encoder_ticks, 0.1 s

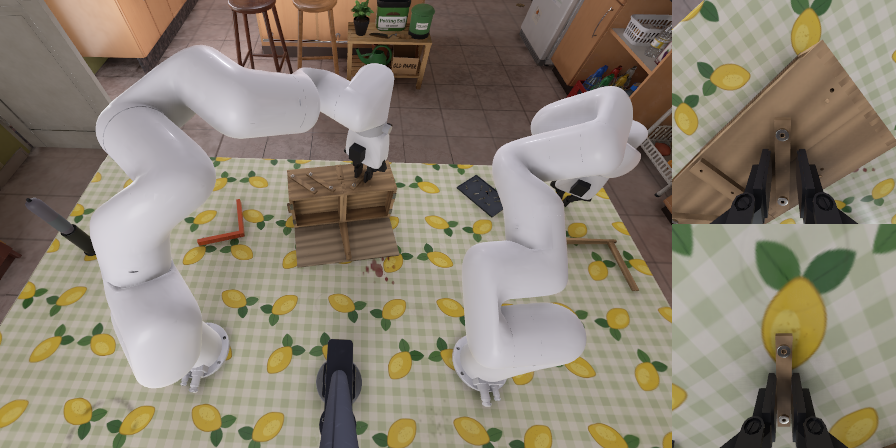R joints 7 57 -56 94 53 60 -34, 541 -678 27, 0 0 -100, -53 -85 0, 12. L joints 48 22 -8 96 2 61 7, 493 -47 179, 2 1 -100, -54 -84 -2, 22. Camera -89 3 796, 55 2 -83, 4 -100 0
2129,2692,1406,3117,2656,2730,1660,12,2592,2300,1962,3143,2071,2747,2129,22

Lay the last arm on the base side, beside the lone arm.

2131,2684,1400,3115,2648,2739,1663,0,2590,2289,1960,3146,2073,2755,2132,22
